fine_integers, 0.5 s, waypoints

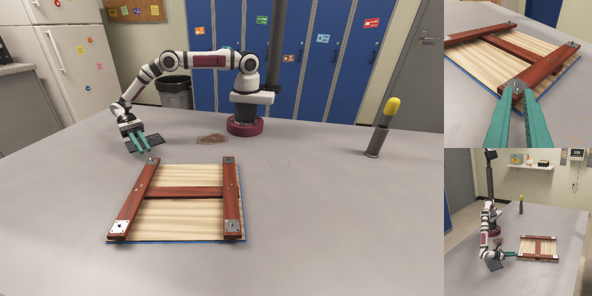R 361 -285 59, 54 77 -34, 82 -58 0, 14. Camera 867 158 434, -81 -26 -52, -29 96 -2
36086,-28497,5873,-19664,-10208,-13769,1411

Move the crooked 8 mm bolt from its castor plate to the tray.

36469,-28369,6114,-21421,-11957,-11068,1313
